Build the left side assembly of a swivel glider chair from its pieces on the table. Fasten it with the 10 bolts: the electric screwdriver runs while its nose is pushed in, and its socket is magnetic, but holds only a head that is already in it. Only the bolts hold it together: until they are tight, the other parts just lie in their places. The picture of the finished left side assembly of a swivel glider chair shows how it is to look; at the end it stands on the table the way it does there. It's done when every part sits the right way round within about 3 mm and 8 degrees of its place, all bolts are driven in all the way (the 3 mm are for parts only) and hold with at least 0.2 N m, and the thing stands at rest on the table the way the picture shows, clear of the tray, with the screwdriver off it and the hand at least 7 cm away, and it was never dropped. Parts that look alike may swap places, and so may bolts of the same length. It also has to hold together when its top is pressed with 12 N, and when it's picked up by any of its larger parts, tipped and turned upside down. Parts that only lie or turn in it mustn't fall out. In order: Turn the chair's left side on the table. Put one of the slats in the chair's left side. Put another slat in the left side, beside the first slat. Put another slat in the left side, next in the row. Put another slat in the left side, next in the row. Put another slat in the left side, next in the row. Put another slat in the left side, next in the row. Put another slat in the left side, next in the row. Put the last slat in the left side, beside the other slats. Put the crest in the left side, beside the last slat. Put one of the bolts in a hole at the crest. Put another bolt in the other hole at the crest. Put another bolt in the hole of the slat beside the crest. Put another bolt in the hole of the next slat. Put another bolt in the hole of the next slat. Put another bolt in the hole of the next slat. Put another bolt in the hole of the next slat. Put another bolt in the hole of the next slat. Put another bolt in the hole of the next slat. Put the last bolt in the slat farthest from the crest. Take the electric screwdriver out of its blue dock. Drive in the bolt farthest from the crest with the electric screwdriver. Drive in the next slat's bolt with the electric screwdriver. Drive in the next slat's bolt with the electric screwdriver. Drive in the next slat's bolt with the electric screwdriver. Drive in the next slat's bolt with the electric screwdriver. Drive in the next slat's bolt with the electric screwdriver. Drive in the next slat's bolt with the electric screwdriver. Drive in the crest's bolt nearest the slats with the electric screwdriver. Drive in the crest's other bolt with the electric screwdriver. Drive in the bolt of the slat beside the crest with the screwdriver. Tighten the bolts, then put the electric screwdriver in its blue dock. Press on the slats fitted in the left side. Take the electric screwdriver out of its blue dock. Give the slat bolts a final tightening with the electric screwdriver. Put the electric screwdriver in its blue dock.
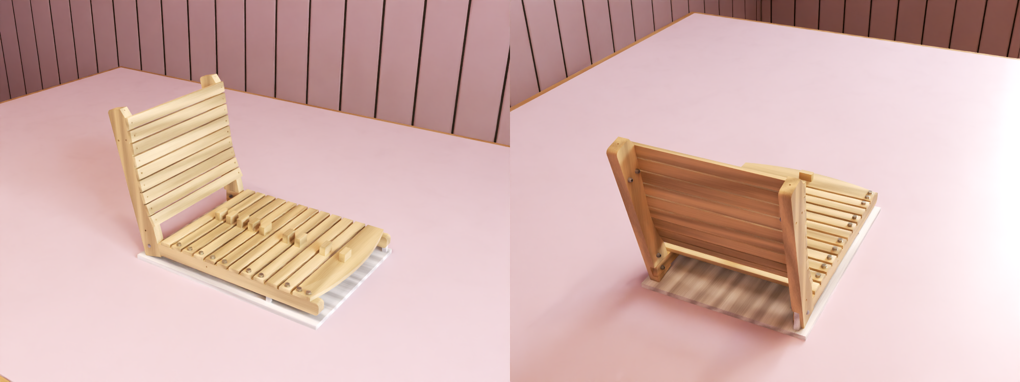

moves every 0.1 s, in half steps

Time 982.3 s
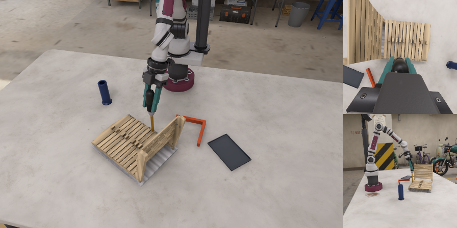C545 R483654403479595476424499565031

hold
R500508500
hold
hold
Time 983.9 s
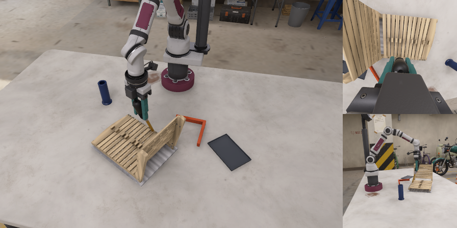C545 R476656395500600502424499565031

R491504487509500490500
R495498493
R499490496
R499482498
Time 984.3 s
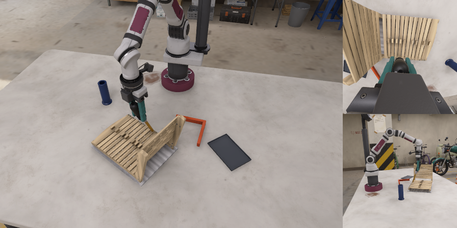C545 R475655394503600504424500565031

R501478502497500503500
R501478508492500507500
R505480519486500514500
R509478529479500519500
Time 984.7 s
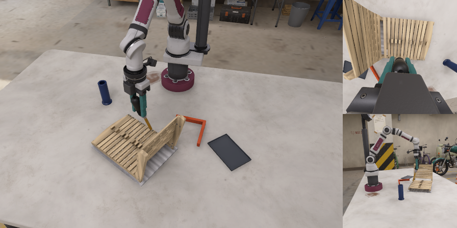C545 R475651396496600496424499565031

R512482536476500522500
R513488538474500523500
R509496535479500519500
R508502527485500512500
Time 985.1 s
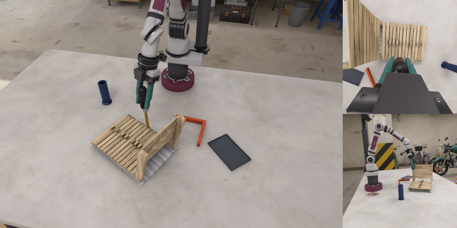C545 R477650403481596479424499565031

R506506515491500505500
hold
hold
hold
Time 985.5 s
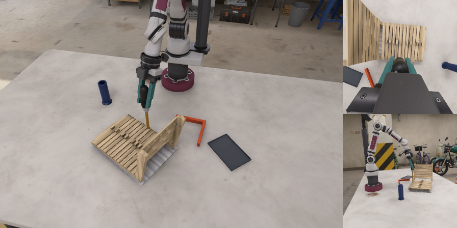C545 R478650405480595477424500565031

hold
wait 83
R502498506
R504500511
R507502512
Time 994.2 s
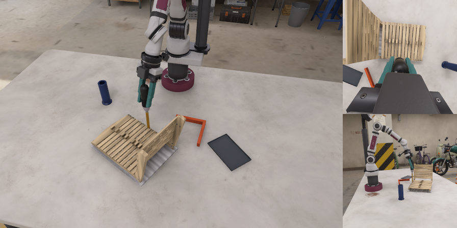C545 R478651406480595476424500565031

hold
R501504502
R500508500
R500512500
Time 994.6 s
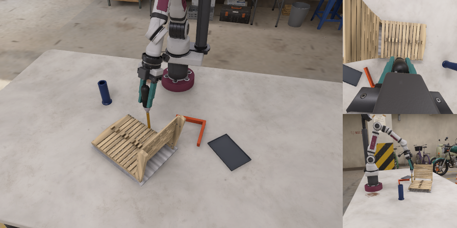C545 R479652406480595477424500565031

R500514500
R500516500
hold
hold
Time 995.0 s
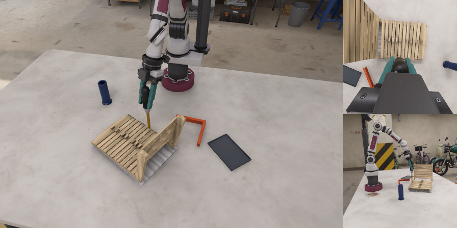C545 R479653406480595477424499565031

R499508503
hold
hold
R500506500
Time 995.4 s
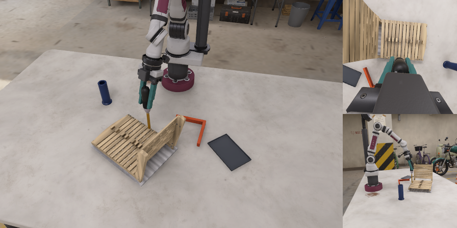C545 R479653407480595476424500565031

R500508500
hold
hold
hold
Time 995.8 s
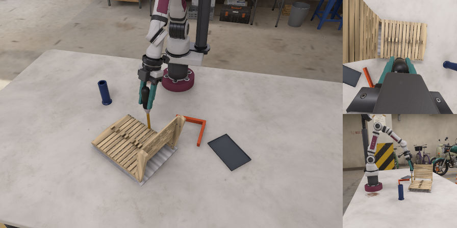C545 R479654407480595476424500565031

R500508500
hold
hold
hold
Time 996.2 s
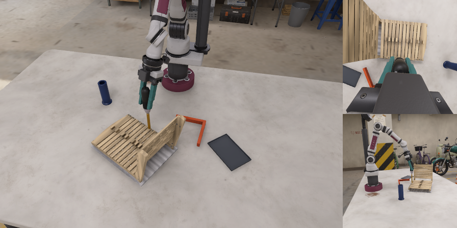C545 R479654406480595477424500565031

R500508500
hold
hold
R500508500
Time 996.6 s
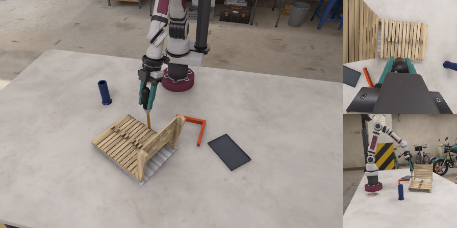C545 R479654406480595477424499565031

hold
hold
hold
R500508500
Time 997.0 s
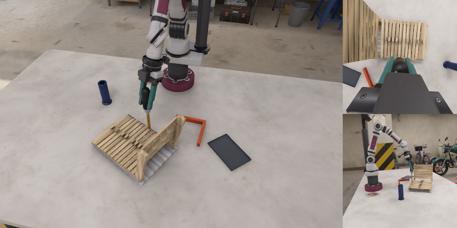C545 R479654406480595477424499565031

hold
hold
R498508501
hold
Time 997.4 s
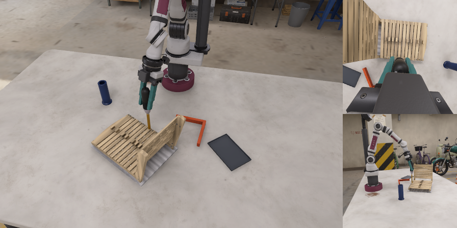C545 R479654406480595477424500565031

R500508500
hold
hold
hold
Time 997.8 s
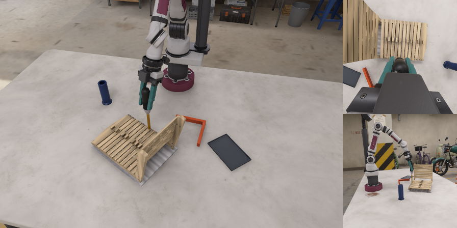C545 R479654406480595477424499565031

hold
R500508500
hold
hold
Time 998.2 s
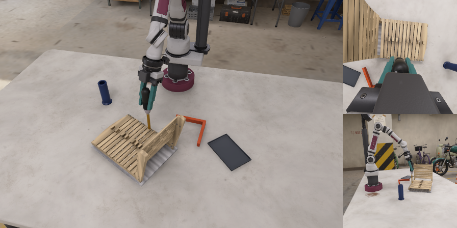C545 R479655406480595477423499564031

hold
hold
hold
hold
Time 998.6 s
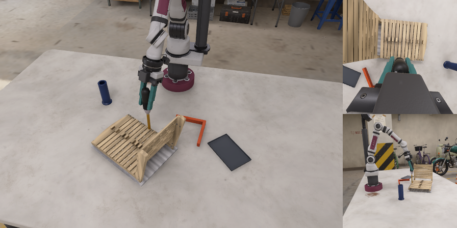C545 R479655406480595477424499565031

hold
hold
hold
R494502496
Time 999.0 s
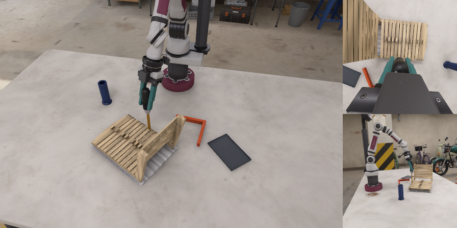C545 R479654406480595477424499565031

R489496489503502497500
R481498479510502492500
R475504469517500487500
R469508465520500484500
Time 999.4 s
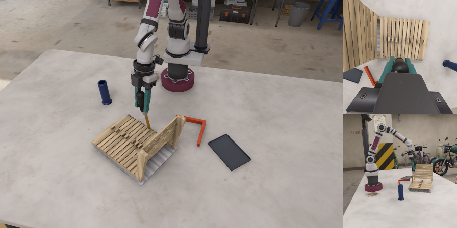C545 R476654402490599490424499565031

R469510465521500481500
R474510471519500482500
R484510480514500486500
R491504488508500493500
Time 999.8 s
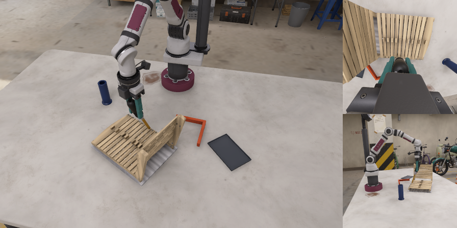C545 R471656398503600505424499565031

R495498493503500497500
R496490495
R497482497498500501500
R499480503497500503500
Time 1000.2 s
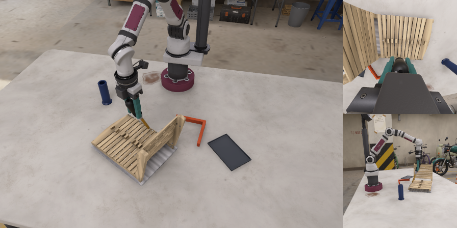C545 R470654397503600505424499565031

R499482509493500505500
R500482517488500509500
R499482526483500513500
R501482536481500518500
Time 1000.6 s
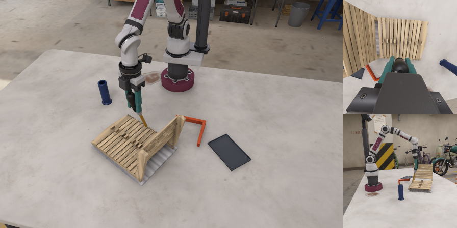C545 R470651401495600494424500565031

R499484541479500519500
R501490540481500518500
R501496536482502515500
R503500529486502514500
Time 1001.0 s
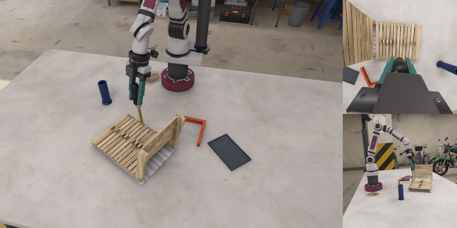C545 R470650409483596480424500565031

R502504521491500510500
R500504511
hold
hold
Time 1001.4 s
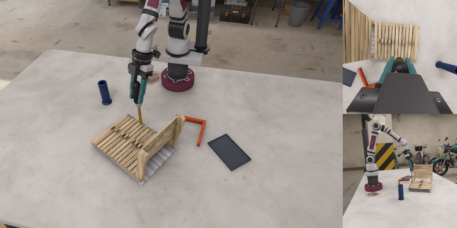C545 R471650411480595478424499565031

hold
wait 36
R503498503
R508498510
R509500512
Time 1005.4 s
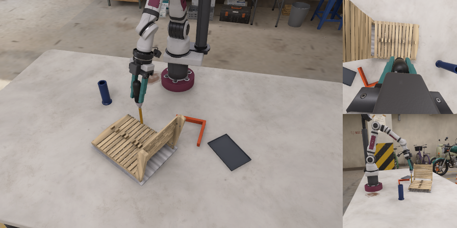C545 R471650412479595477424499565031

R505502507
R501504504
R501506502
R500510500
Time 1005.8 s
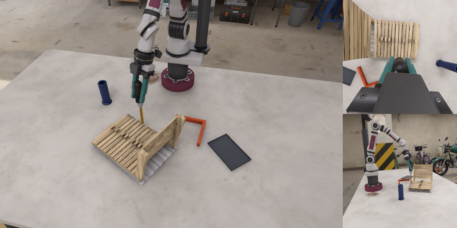C545 R472652413480595478424499565031

R500512500
R500512500498500501500
R500512500
hold
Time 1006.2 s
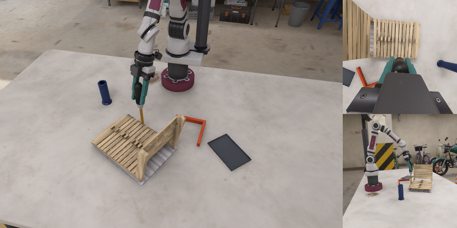C545 R472653413480595477424499565031

hold
R500504500
hold
R500506500
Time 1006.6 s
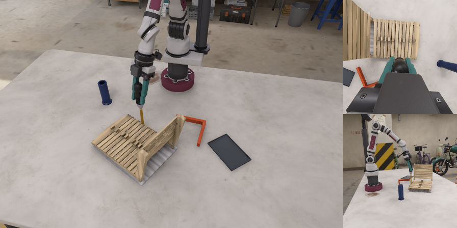C545 R472653413479595477424499565031

hold
R500508500
hold
hold
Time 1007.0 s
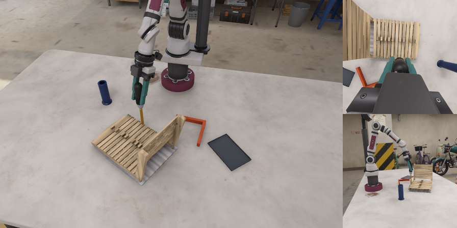C545 R472654413479595477424499565031

hold
hold
hold
hold
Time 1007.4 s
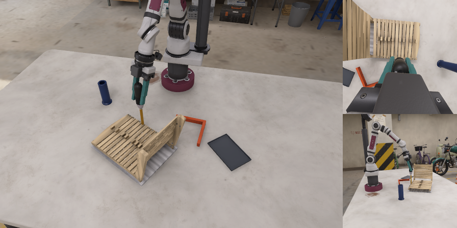C545 R472654413479595477424499565031

R500508500
hold
hold
hold
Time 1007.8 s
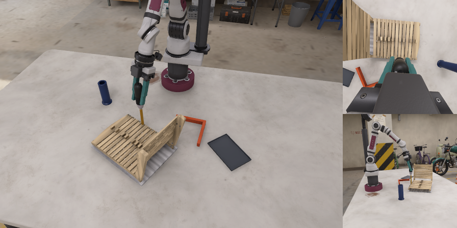C545 R472654413479595477424499565031

hold
hold
hold
R500508500
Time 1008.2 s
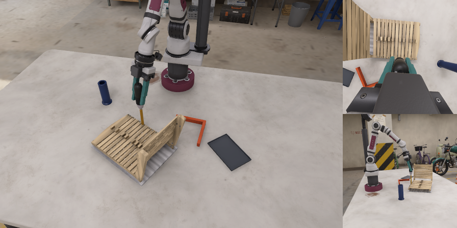C545 R472654413479595477424499565031

hold
hold
hold
hold
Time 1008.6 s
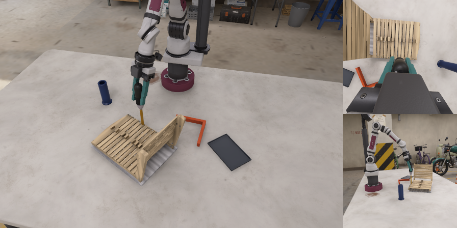C545 R472654413479595477424499565031

hold
hold
hold
R500508500
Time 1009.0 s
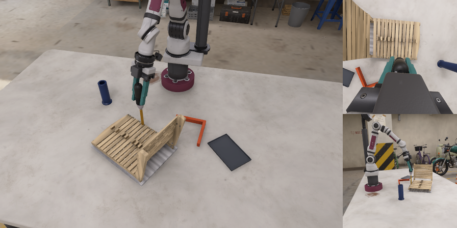C545 R472654413479595477424499565031

hold
hold
hold
hold
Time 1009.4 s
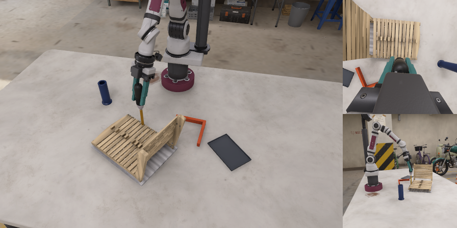C545 R472654413479595477424499565031

R500508500
hold
hold
hold
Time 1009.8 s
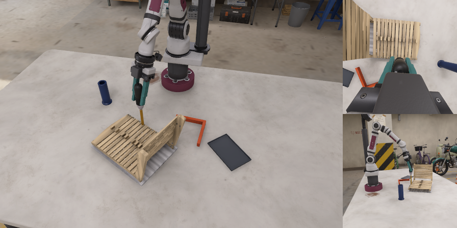C545 R472654413479595477424499565031

hold
hold
hold
R497504497501500497500
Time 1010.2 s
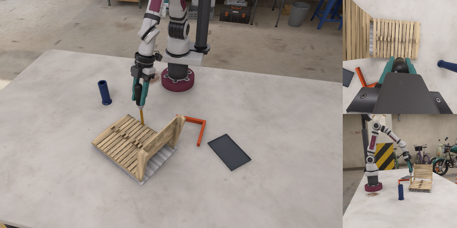C545 R472654413479595477424499565031

R492498490503500497500
R485498482508500493500
R476502471513500489500
R472508466517502483500
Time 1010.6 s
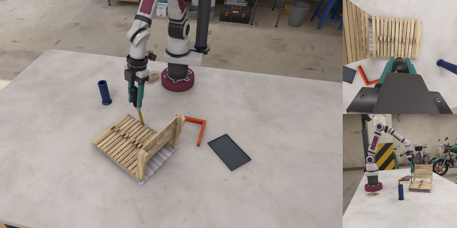C545 R469654409489599489424499565031

R470510462521502481500
R474510467519500482500
R482510477515500483500
R489506487508500488500
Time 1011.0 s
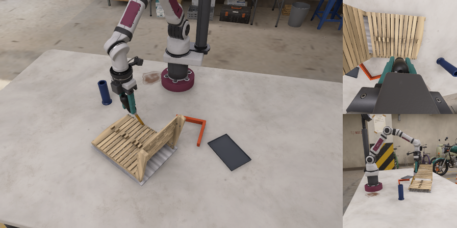C545 R464656404502600505424499565031

R495500493504500494500
R499492496
R499482496
R498478501496500501500
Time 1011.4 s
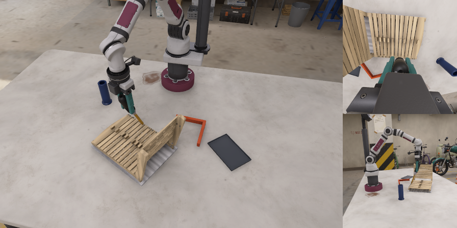C545 R464654403504600505424499565031

R501478508492500507500
R505478519485500512500
R508478531479500519500
R511482539476500522500
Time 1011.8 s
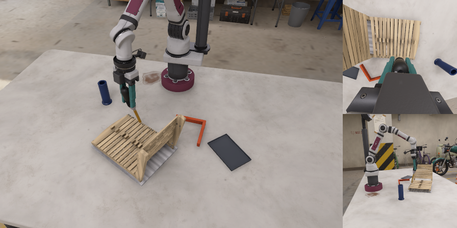C545 R465650407493599492424499565031

R513488540474500523500
R513496534477500519500
R510504526483500513500
R508506516492500507500
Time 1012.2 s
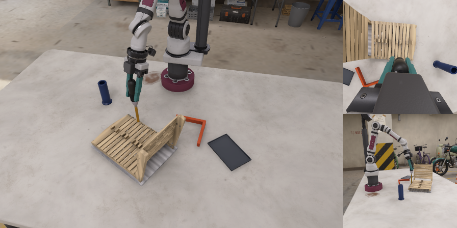C545 R467650414481596478424500565031

hold
R501500502500500500500
hold
hold
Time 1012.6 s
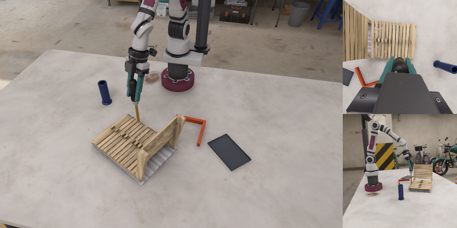C545 R467651414480595477424500565031

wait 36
R503498503
R505500509
R506502510
R505504507
